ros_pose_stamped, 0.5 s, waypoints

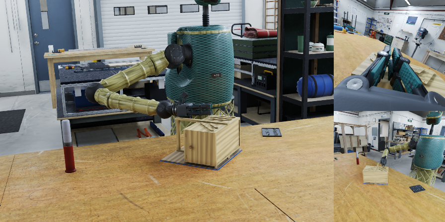R 696 -243 202, 68 73 8, 73 -68 2, 6. Base. Camera 2424 -895 626, -94 25 -22, 26 96 -5
pose: {position: {x: 0.6963, y: -0.2426, z: 0.2019}, orientation: {x: -0.619, y: -0.277, z: -0.677, w: 0.287}}
gripper: {position: 0.0062}
base: {forward: 0.0000, left: 0.0000, turn_left: 0.000}

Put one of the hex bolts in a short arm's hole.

pose: {position: {x: 0.6971, y: -0.2427, z: 0.2004}, orientation: {x: -0.619, y: -0.277, z: -0.677, w: 0.287}}
gripper: {position: 0.0000}
